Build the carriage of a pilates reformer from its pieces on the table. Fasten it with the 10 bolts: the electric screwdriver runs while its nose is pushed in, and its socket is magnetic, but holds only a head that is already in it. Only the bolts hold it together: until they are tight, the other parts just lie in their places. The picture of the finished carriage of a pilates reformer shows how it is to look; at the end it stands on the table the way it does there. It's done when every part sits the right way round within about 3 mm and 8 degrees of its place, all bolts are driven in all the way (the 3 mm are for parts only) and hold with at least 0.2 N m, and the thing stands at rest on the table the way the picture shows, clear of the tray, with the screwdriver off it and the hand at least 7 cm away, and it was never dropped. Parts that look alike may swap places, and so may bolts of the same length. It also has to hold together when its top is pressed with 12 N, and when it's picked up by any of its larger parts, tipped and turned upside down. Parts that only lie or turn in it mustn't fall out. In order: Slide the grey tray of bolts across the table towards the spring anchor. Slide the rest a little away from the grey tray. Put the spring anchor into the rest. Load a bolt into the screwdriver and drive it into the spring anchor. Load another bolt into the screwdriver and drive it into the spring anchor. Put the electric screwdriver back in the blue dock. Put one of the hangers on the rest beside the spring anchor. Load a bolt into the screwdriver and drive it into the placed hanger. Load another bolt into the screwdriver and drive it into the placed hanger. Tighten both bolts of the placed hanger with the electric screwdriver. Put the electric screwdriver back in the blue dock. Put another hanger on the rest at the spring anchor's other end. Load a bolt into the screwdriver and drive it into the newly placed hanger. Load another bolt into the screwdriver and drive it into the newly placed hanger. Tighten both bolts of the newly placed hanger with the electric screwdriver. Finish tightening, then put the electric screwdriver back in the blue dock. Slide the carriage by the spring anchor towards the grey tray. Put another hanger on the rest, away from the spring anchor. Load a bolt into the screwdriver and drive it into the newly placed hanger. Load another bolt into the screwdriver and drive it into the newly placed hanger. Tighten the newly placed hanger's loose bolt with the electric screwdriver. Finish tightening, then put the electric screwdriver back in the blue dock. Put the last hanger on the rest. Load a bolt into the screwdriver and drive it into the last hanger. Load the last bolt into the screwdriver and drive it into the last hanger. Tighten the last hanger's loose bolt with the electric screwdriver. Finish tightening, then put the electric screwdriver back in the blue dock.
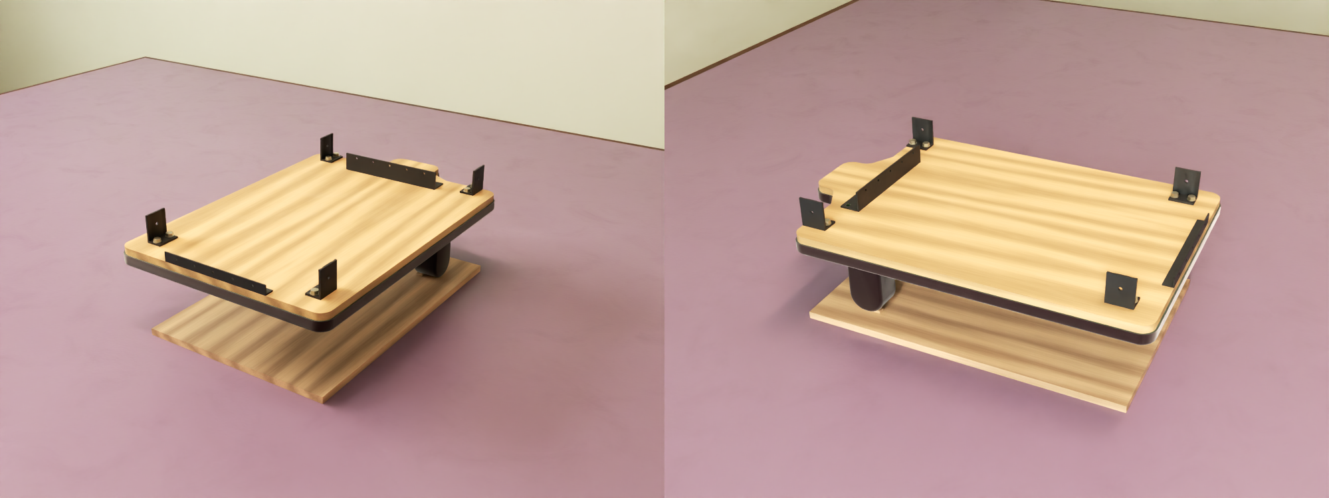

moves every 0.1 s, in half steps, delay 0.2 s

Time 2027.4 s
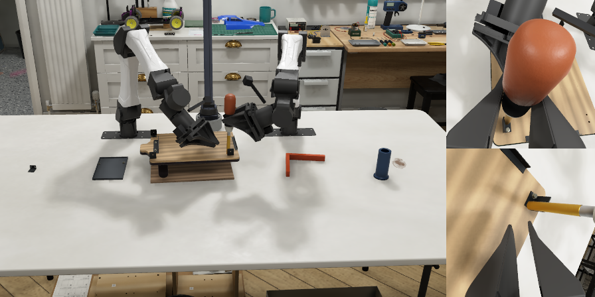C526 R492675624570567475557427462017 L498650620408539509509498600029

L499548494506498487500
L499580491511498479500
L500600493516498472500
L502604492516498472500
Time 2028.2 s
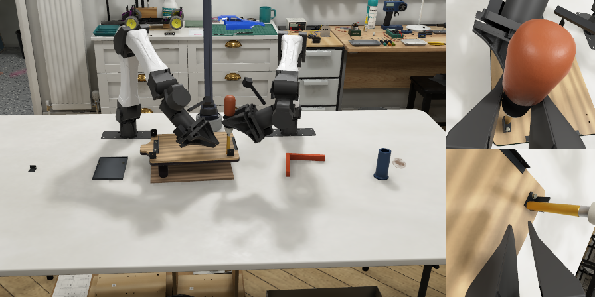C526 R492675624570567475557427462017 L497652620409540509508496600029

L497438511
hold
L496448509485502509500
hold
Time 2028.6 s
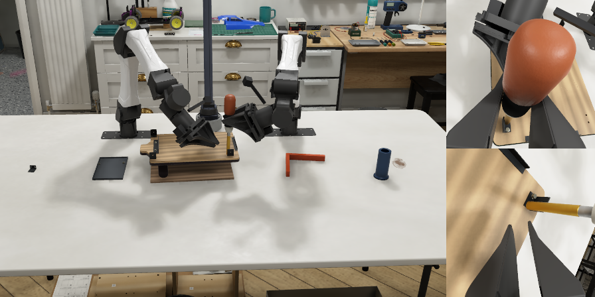C526 R492675624570567475557427462017 L497650620408539509509497600029

hold
L498450508
hold
hold
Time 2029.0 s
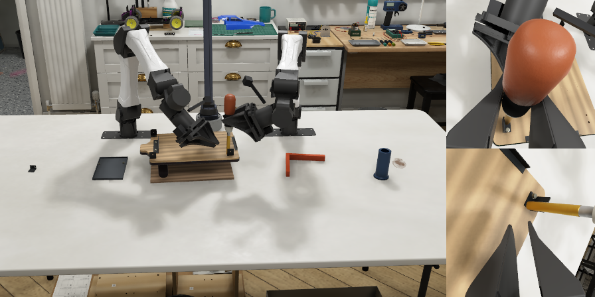C526 R492675624570567475557427462017 L497650620408539509509497600029

hold
hold
hold
hold
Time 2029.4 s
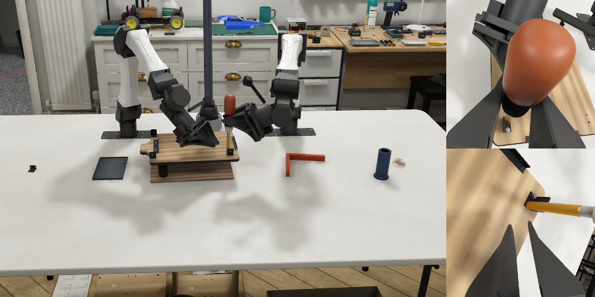C526 R492675624570567475557427462017 L497650620408539509509497600029

hold
hold
hold
L499470505489502504500
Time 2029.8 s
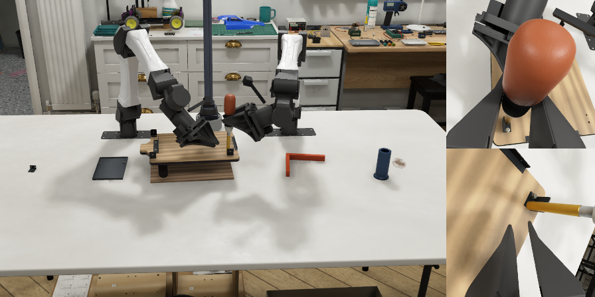C526 R492675624570567475557427462017 L497650620408539509509497600029

L500520500499500494500
L501564495509498483500
L506590494514498476500
L508602493515498470500
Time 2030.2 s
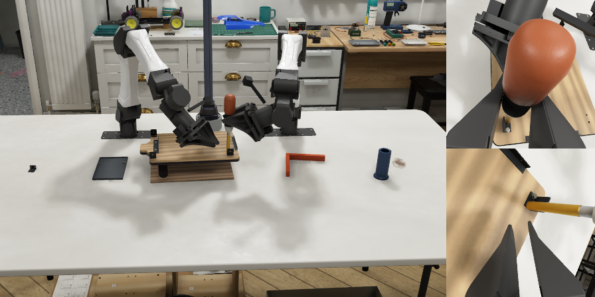C526 R492675624570567475557427462017 L497650620408539509508497600029

L509602495
L506570499510500478500
L501498506496502498500
L497448511486502511500
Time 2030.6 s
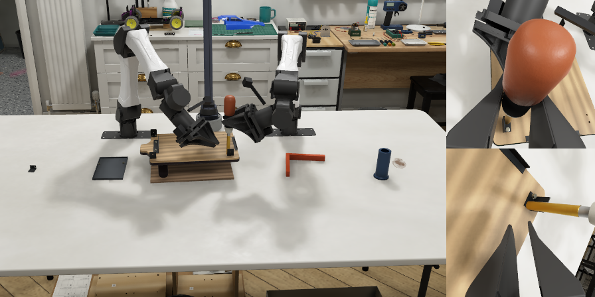C526 R492675624570567475557427462017 L497652620409540509508496600029

L498440513484502512500
L498444513483502510500
L499448510
hold
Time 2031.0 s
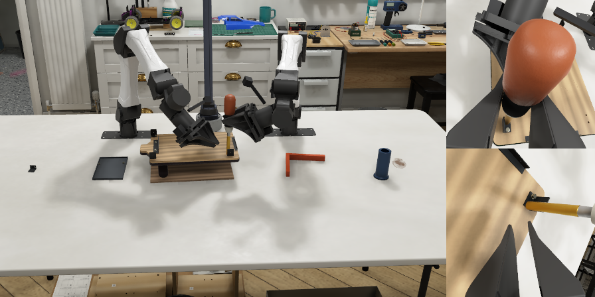C526 R492675624570567475557427462017 L497650620408539509509497600029

hold
hold
hold
hold
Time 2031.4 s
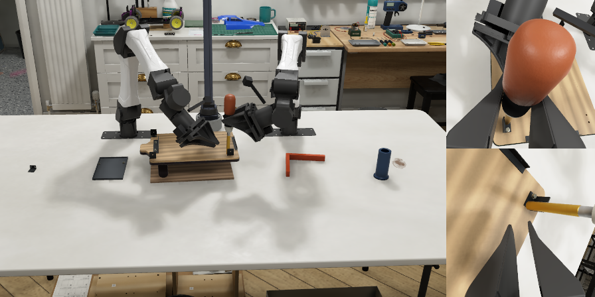C526 R492675624570567475557427462017 L497650620408539509509497600029

hold
hold
hold
hold
hold
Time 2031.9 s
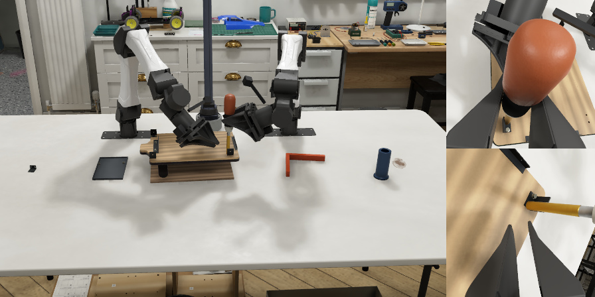C526 R492675624570567475557427462017 L497650620408539509509497600029

hold
hold
L500460507486502508500
L500506500495500496500
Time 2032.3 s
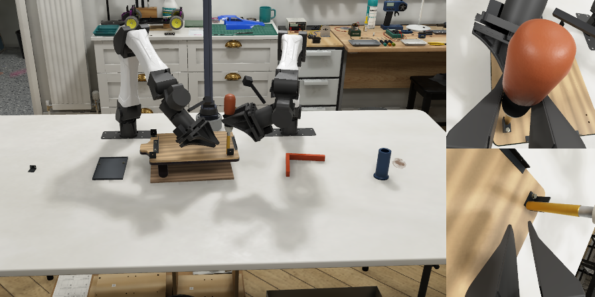C526 R492675624570567475557427462017 L497650620408539509509497600029

L502554492505498485500
L504584491512498477500
L507602491515498470500
L507604491517498469500
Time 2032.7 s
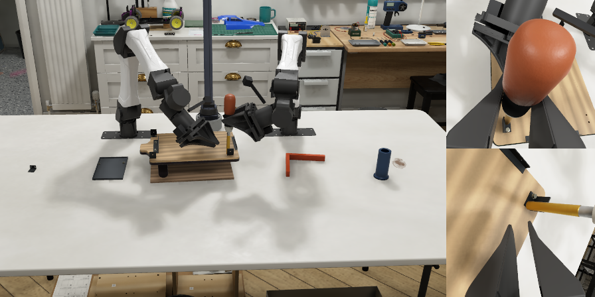C526 R492675624570567475557427462017 L497650620408539509508497600029

L506588494512498474500
L501518502499500491500
L496452509486502508500
L494436510484502512500
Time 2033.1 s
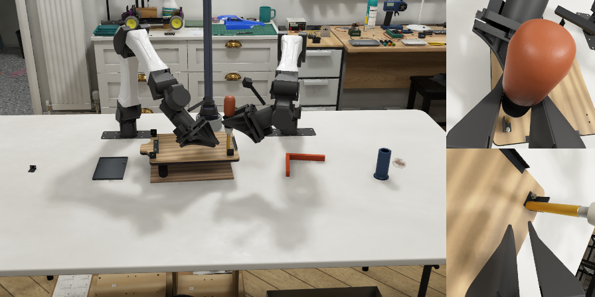C526 R492675624570567475557427462017 L497652620409540509508496600029

L495438512483502510500
L496444509
hold
hold
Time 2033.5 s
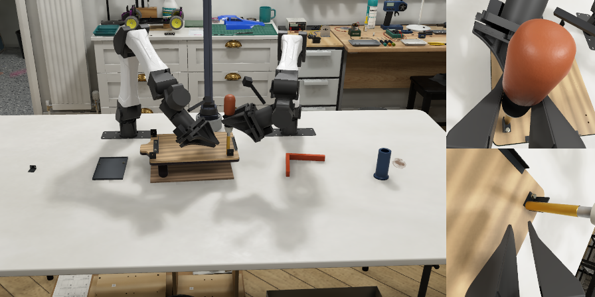C526 R492675624570567475557427462017 L497650620408539509509497600029

hold
hold
hold
hold
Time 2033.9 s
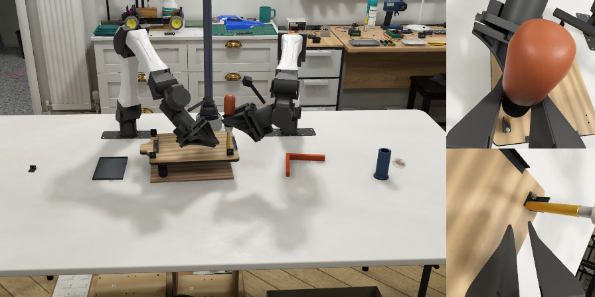C526 R492675624570567475557427462017 L497650620408539509509497600029

hold
hold
hold
hold
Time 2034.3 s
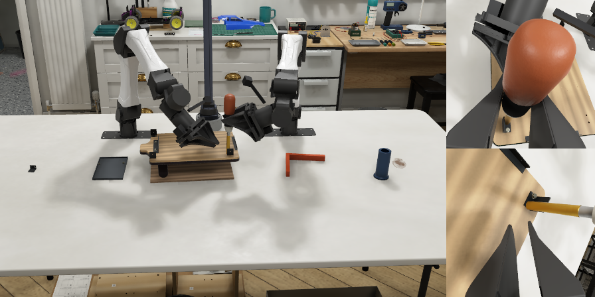C526 R492675624570567475557427462017 L497650620408539509509497600029

hold
hold
hold
L498484501489500502500
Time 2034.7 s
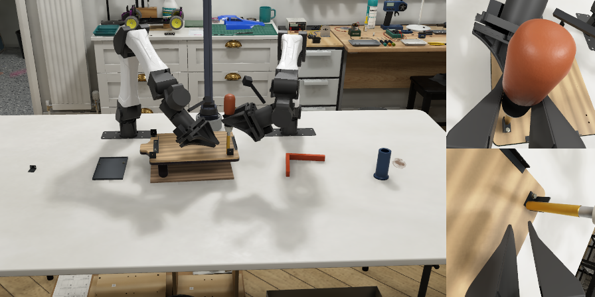C526 R492675624570567475557427462017 L497650620408539509509497600029

L499538491501500490500
L503576486509498480500
L506604487515498470500
L509612488517498469500
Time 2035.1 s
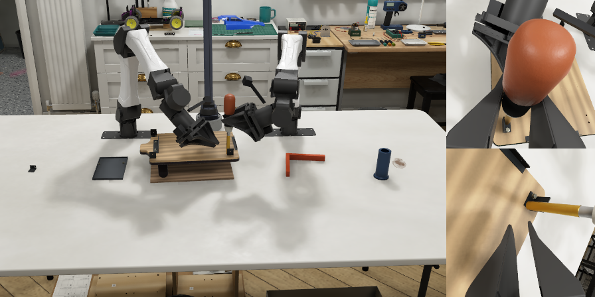C526 R492675624570567475557427462017 L497650620408539509508497600029

hold
L503548498504500484500
L495470508489502502500
L493436511481502511500
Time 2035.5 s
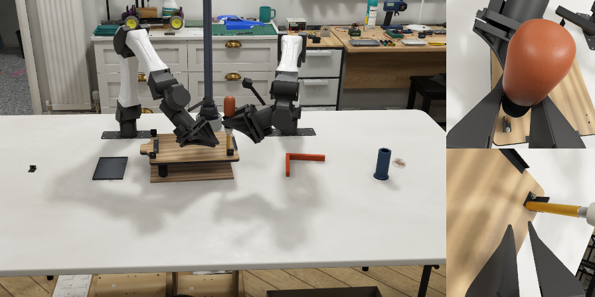C526 R492675624570567475557427462017 L497653620409540509508495600029

L494432513481502511500
hold
L496444509483502510500
L496446509
